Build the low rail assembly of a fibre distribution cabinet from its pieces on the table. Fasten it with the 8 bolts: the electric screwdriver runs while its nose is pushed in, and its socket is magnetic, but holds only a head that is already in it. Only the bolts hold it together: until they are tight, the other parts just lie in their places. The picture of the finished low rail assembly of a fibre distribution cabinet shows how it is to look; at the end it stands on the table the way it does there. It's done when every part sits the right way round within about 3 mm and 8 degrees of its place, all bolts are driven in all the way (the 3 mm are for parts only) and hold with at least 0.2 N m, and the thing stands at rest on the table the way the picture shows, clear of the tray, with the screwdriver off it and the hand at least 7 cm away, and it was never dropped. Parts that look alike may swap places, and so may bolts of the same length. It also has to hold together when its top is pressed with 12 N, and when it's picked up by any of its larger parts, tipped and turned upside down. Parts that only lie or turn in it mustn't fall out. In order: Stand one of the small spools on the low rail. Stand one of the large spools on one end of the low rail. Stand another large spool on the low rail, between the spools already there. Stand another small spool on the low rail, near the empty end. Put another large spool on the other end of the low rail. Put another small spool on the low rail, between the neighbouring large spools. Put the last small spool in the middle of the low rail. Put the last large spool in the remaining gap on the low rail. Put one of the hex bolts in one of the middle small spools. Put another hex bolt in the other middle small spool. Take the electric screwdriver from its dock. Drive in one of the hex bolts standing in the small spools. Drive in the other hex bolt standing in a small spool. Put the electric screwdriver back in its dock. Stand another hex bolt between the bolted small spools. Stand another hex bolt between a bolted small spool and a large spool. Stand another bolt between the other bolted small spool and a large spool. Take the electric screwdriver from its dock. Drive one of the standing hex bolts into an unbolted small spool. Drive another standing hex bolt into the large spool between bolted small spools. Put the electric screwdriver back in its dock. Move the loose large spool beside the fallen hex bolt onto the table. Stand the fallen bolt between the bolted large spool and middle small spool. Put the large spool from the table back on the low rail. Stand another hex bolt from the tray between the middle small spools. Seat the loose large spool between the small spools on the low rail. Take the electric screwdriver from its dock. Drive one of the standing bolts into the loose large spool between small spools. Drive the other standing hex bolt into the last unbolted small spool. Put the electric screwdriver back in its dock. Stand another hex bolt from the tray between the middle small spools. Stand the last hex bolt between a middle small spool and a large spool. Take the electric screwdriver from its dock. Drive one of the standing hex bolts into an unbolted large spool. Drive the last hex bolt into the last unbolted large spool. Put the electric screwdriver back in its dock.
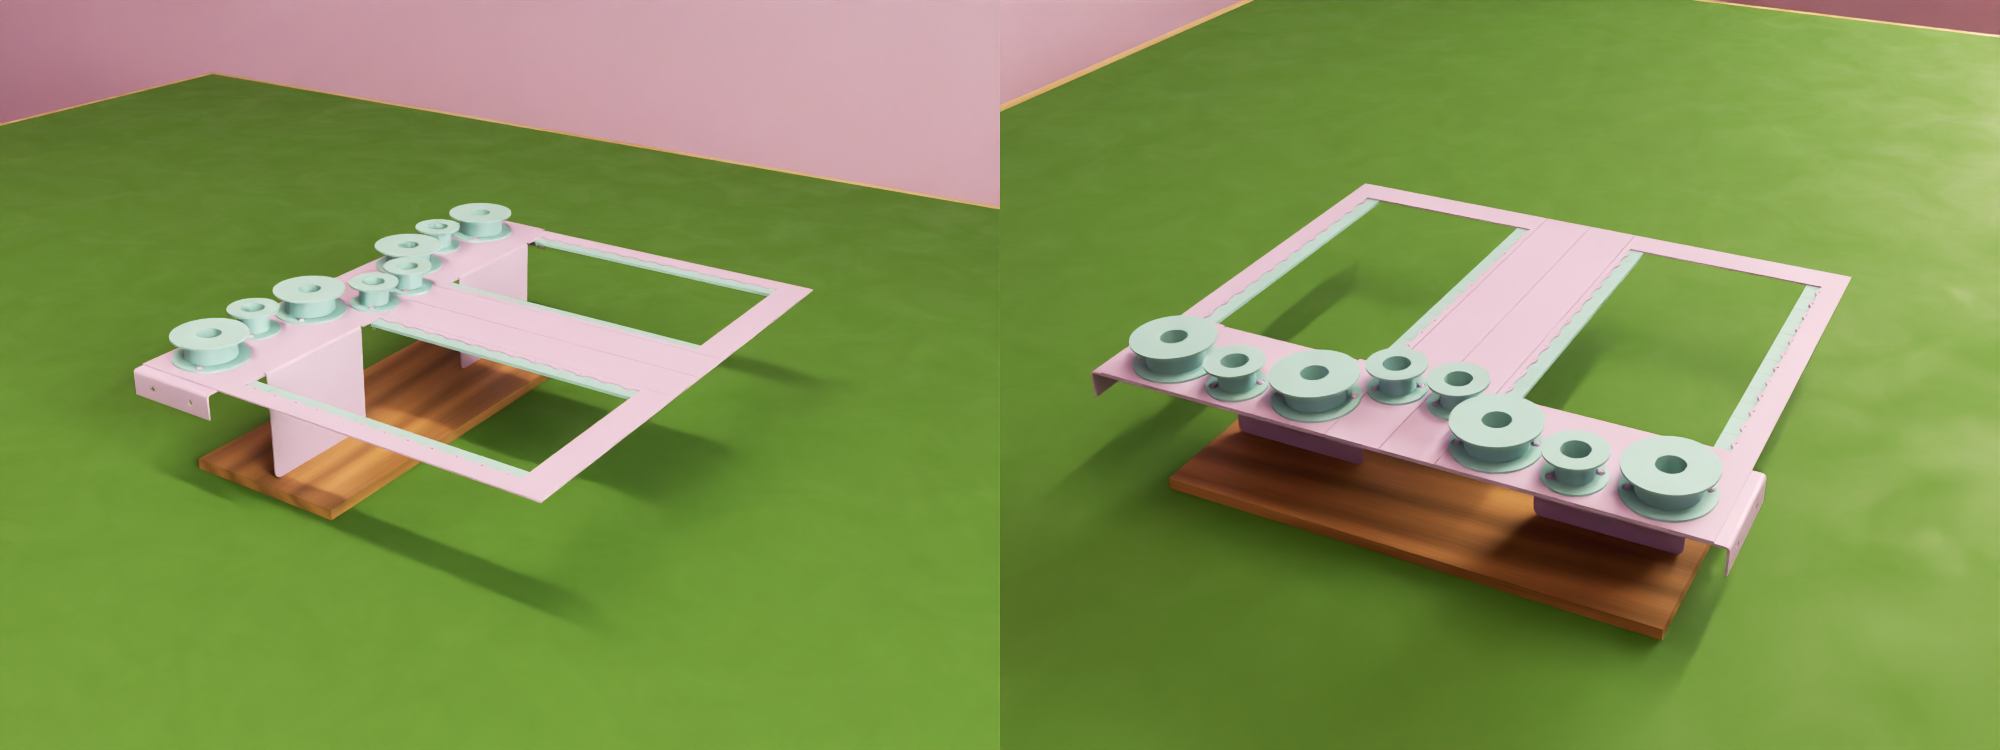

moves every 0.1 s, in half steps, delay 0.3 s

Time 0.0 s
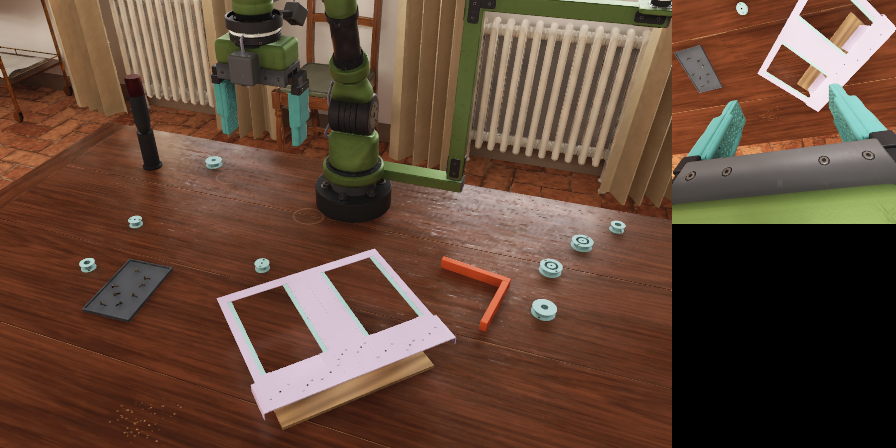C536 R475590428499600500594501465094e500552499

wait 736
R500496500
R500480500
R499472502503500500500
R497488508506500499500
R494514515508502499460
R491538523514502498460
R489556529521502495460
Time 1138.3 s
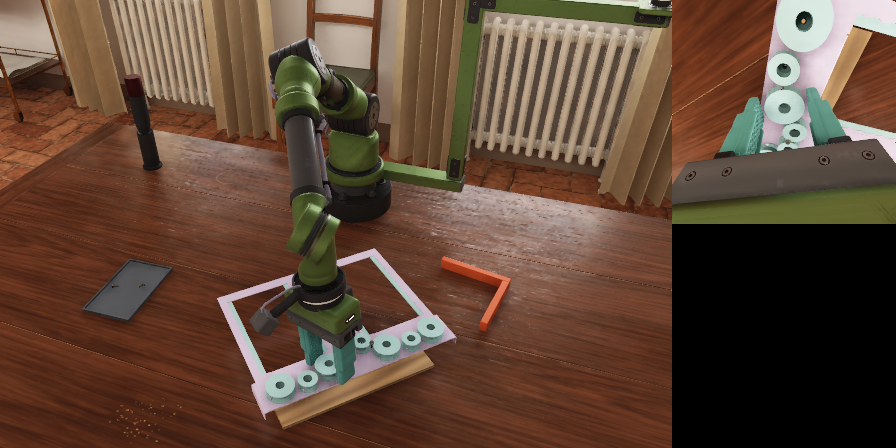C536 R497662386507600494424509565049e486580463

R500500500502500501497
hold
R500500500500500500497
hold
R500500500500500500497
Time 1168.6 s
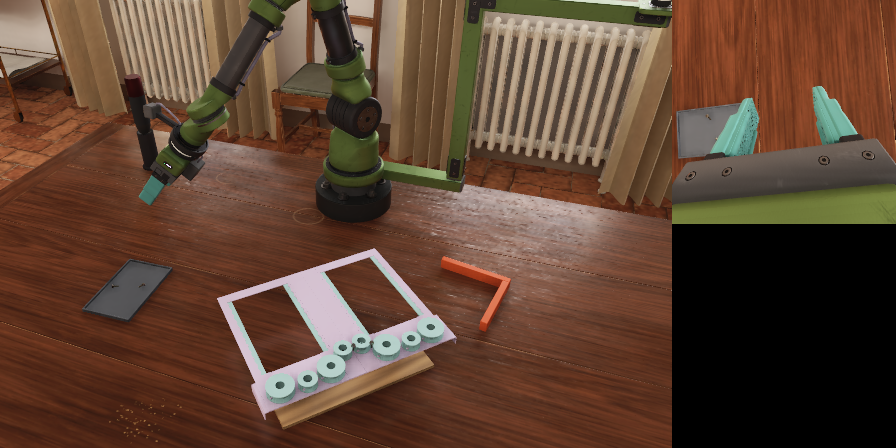C536 R408650492440578518528501596062e491551510

R471494609508526513500
R473492608510526514500
R474494607510526514500
R476496608511526512500
R478496609511524512500e459516506
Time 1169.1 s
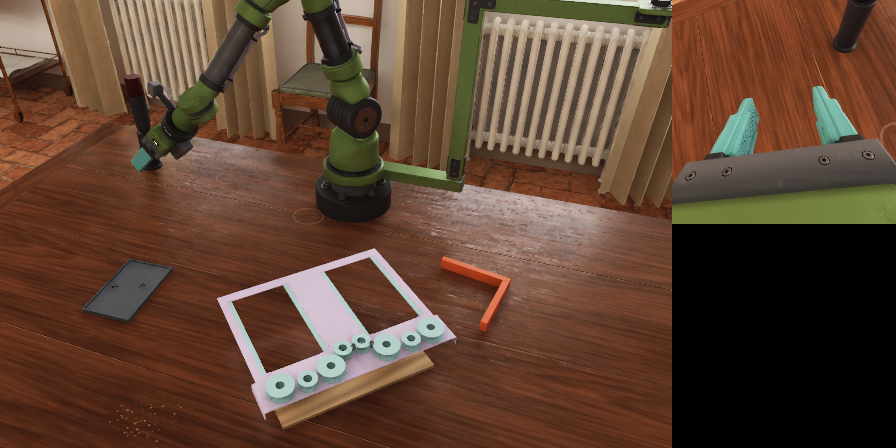C536 R398649522437568537551500586062e486552510

R475496602512524511500
R468494595510524510500
R464496572507516507500
R466498549
R475500529
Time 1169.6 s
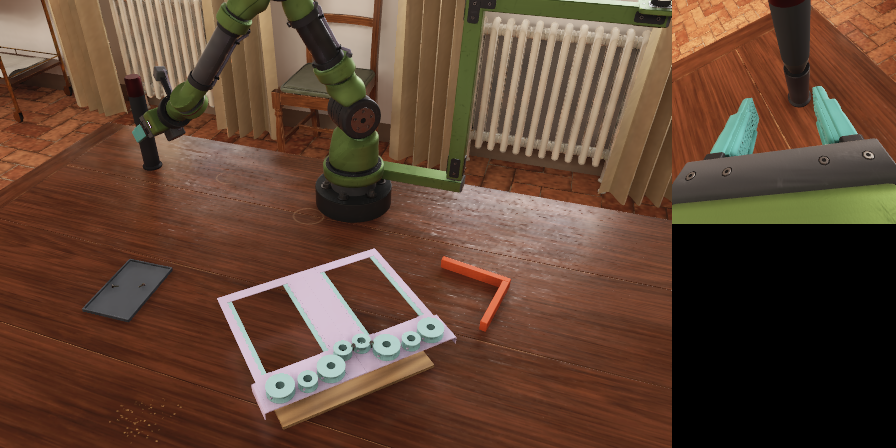C536 R391648552441556558570499572062e475556510

R484500516
R493498507
R498498503
hold
hold
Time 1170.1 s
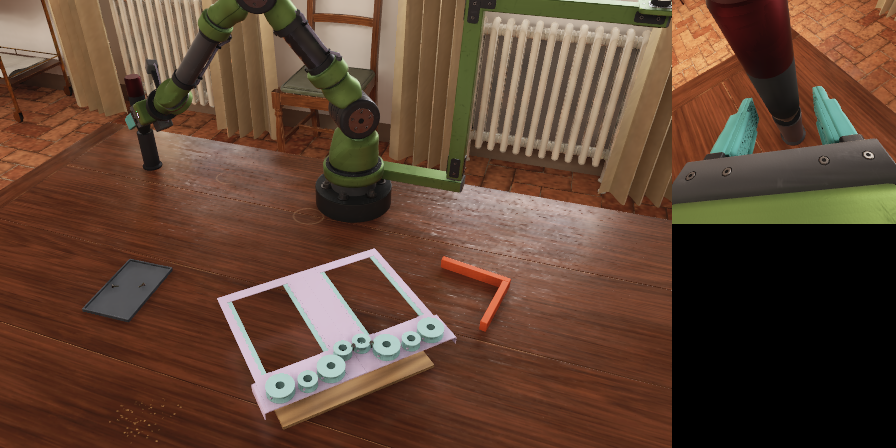C536 R383647565444552564575499566062e466561511

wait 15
R496500502
R495498504
R495498507
R495500507
R494500505
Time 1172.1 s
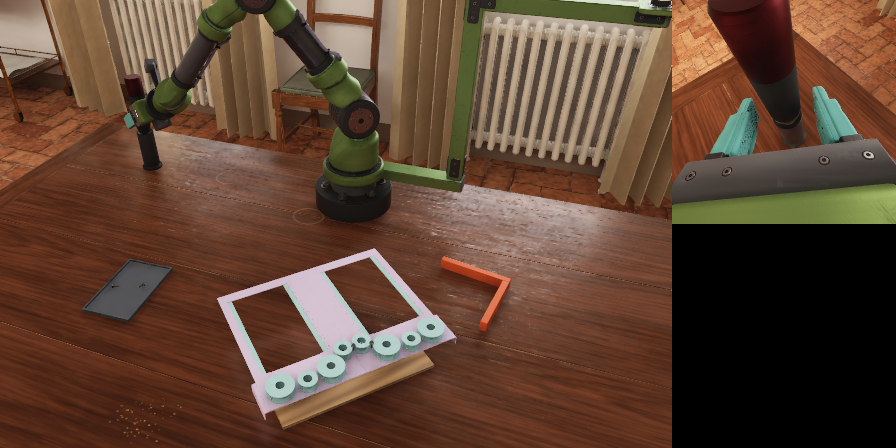C536 R383647565443552564575499567062e466561512

R495500504
R498500503
R499500502500500503500
hold
R501500498500500500460
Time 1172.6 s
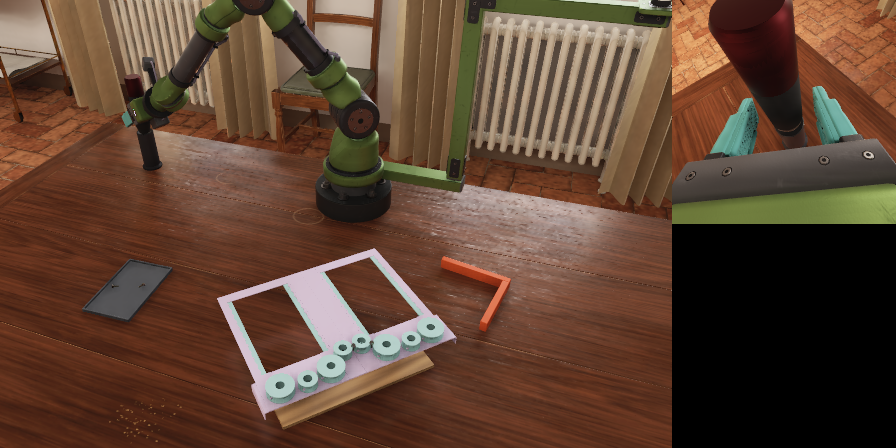C536 R381647567443552564575499566062e465562512

R501500498500500500460
R500500500500500500460
hold
R500500500500500500460
R500502500500500500490
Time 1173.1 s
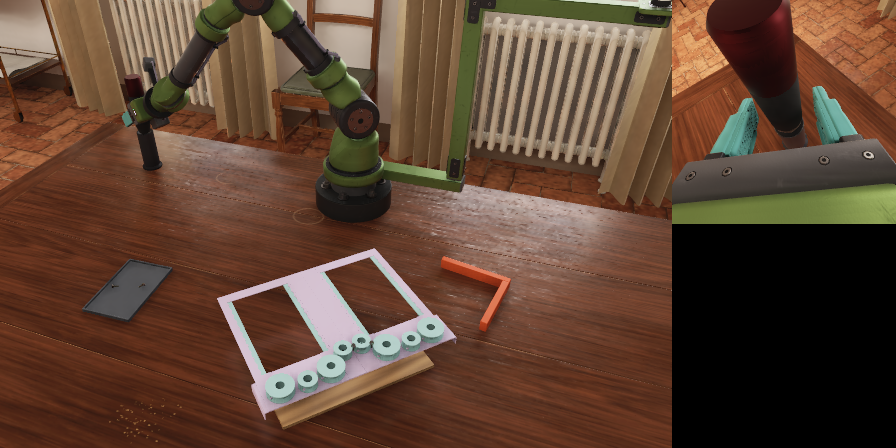C536 R381647567443551564575500566061e465562512

R500502500500500500490
R500502500500500500490
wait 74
R500500500
R500482500
R500458500
R500428500500500500500
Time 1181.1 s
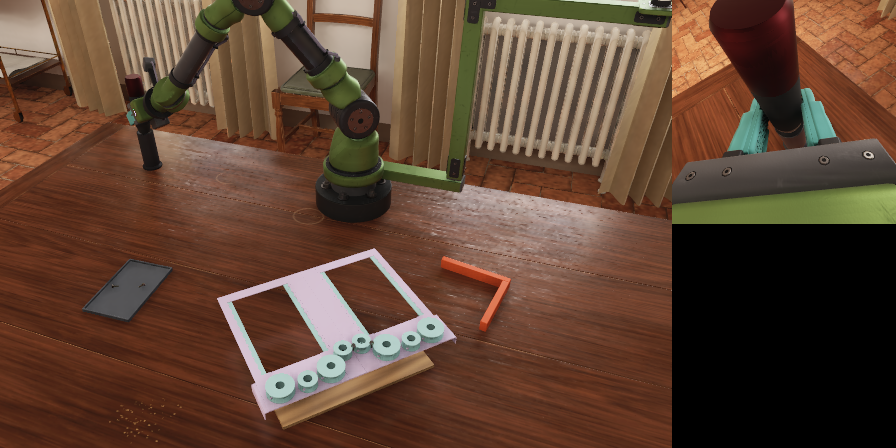C536 R381647567443551564575500566038e465562512

R501410498
R500400497500498500500
R500400497502494501500
R501414484502490501500
R506432467502486501500
